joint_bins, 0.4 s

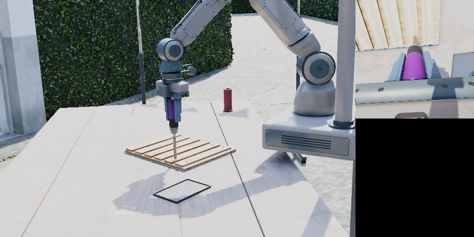R joints -30 32 19 102 -13 47 -21, 421 358 163, 0 0 -100, -97 24 0, 31. Torso joints 504. Base. Camera -453 1706 574, 52 -82 -25, -85 -53 -4

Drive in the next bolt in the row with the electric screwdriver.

128 128 128 128 128 128 128 3 128 128 128 128
